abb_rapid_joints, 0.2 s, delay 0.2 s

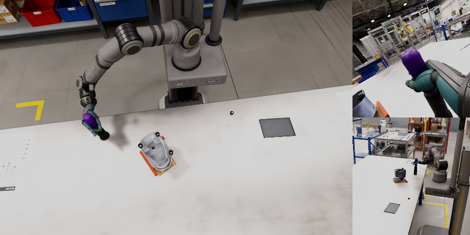R joints 61 64 -19 74 100 86 -56, 394 -401 142, 64 71 -30, 75 -67 1, 6, tips 13 40 102, 18 75 108, 4 43 104. Torso joints 536. Base. Camera 757 -80 870, -46 0 -89, 9 100 -4
MoveAbsJ [61.2,64.1,-19.4,74.4,99.9,85.8,-56.0], vmax, fine, tool0;
g_MoveTo 5.8;
Set_thumb [13.2,40.5,102.1];
Set_index [17.6,74.5,107.9];
Set_middle [3.8,43.1,104.4];
Set_torso [535.8];
Set_base [0.0,0.0,0.0];

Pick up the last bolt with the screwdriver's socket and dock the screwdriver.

MoveAbsJ [61.1,63.9,-19.4,75.0,100.1,85.7,-56.4], vmax, fine, tool0;
g_MoveTo 13.9;
Set_thumb [13.1,34.6,102.8];
Set_index [17.6,77.1,107.7];
Set_middle [3.8,48.9,104.6];
Set_base [0.0,-0.1,0.0];
